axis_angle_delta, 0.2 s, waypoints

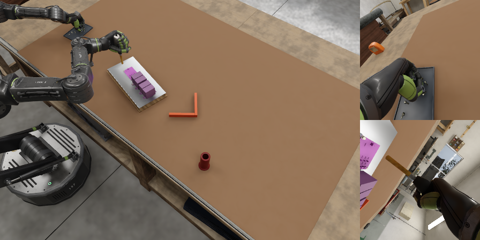R 570 -380 969, 41 -91 -11, 90 42 -10, 0, tips 36 66 101, 20 36 70, 5 35 70, -9 31 66, -21 29 63. L 643 137 758, 15 -15 -98, -83 -56 -4, 0, tips 17 -39 105, 19 -54 108, 6 -43 74, -10 -40 66, -21 -39 60. Base. Camera -36 -1171 1863, 42 35 -84, 64 -77 0

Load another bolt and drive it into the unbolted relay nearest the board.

right position: 0.0 0.1 0.0; rotation: 0.94 0.32 -0.05 0.6; thumb: -0.2 0.4 -0.3; index: 0.2 0.7 -1.6; middle: 0.0 0.9 -1.2; ring: -0.1 1.0 -1.4; little: 0.1 1.1 -1.3
left position: 0.0 0.1 -0.3; rotation: 0.12 0.05 0.99 0.6; gripper: 0.0; thumb: 0.1 -0.2 -0.1; index: 0.1 0.4 -0.2; middle: 0.0 0.0 -0.3; ring: 0.0 0.0 -0.3; little: 0.1 0.0 -0.3
base: 0.0 0.0 0.0
